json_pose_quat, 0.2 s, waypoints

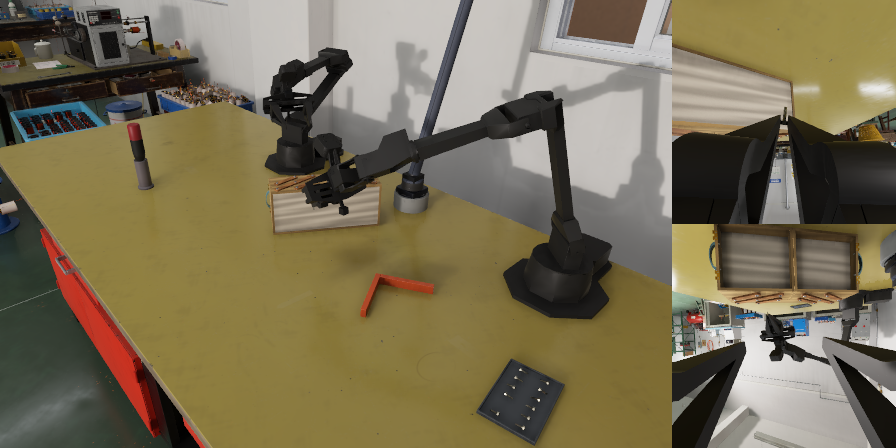R 197 -277 222, 35 88 -32, -93 36 -2, 66. L 377 20 149, 0 -75 -66, 99 -7 9, 6. Camera 1002 781 664, -58 -64 -50, -74 67 1
{"right": {"position": [0.197, -0.277, 0.222], "rotation": [0.484, -0.463, 0.669, 0.322], "gripper": 0.066}, "left": {"position": [0.377, 0.020, 0.149], "rotation": [0.308, 0.679, 0.608, -0.273], "gripper": 0.006}}

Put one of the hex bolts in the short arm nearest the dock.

{"right": {"rotation": [0.485, -0.462, 0.668, 0.324]}, "left": {"position": [0.366, -0.101, 0.171], "rotation": [0.339, 0.658, 0.546, -0.392], "gripper": 0.000}}
